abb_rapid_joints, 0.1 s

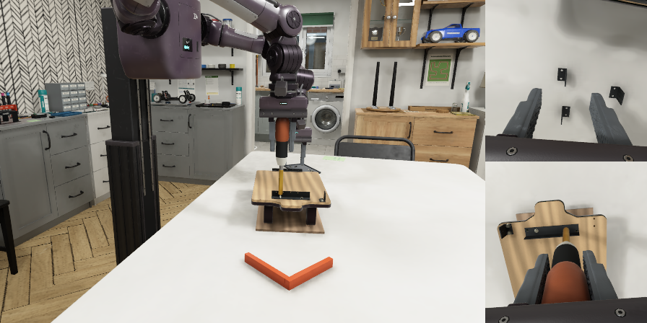R joints 110 48 -127 98 -66 9 37, 494 -275 220, 1 0 -100, -98 -20 -1, 34. L joints 78 22 -107 82 -67 -8 -104, 477 87 93, 0 0 -100, -96 -26 0, 50. Torso joints 814. Base. Camera 633 -1108 395, -27 93 -25, 96 28 1
T_ROB_R: MoveAbsJ [109.6,47.6,-126.9,98.4,-65.8,9.3,37.3], vmax, fine, tool0;
T_ROB_R: g_MoveTo 34.5;
T_ROB_L: MoveAbsJ [78.0,22.0,-107.0,82.4,-66.9,-8.5,-104.3], vmax, fine, tool0;
T_ROB_L: g_MoveTo 50.0;
Set_torso [813.7];
Set_base [0.0,0.0,0.0];

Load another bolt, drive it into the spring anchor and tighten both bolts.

T_ROB_R: MoveAbsJ [109.5,47.9,-127.1,98.6,-65.8,9.1,37.3], vmax, fine, tool0;
T_ROB_R: g_MoveTo 0.4;
Set_base [0.0,-0.1,0.0];
